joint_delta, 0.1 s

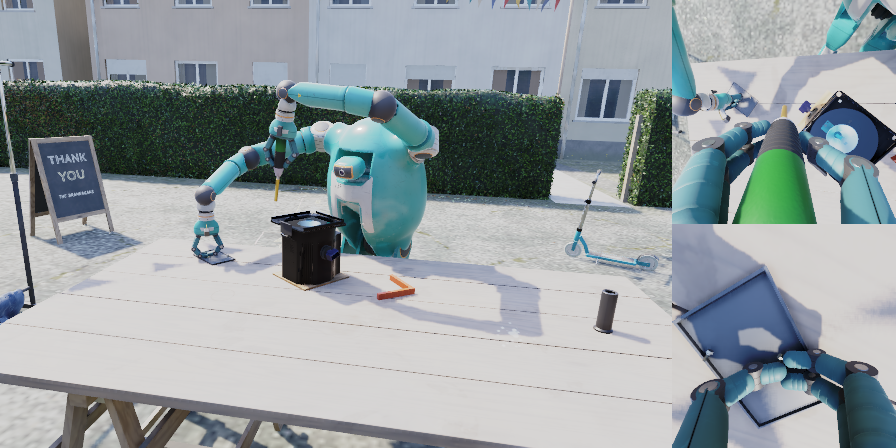R joints 66 51 -72 60 84 -70 54, 544 -338 2, 0 0 -100, 86 -52 0, 0, tips 0 -7 128, 12 8 130, -12 4 129. L joints 115 34 -77 79 119 -83 7, 429 -71 375, -7 -23 -97, -45 88 -18, 26, tips 0 22 145, 12 -22 146, -12 -21 146. Torso joints 487. Base. Camera 1506 1073 587, -74 -62 -26, -64 76 3

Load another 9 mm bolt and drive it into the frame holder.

R499498500497501500498501t500503498i500495498m500499499 L501500500499501499500485t500480492i500516495m500515494 B500500500
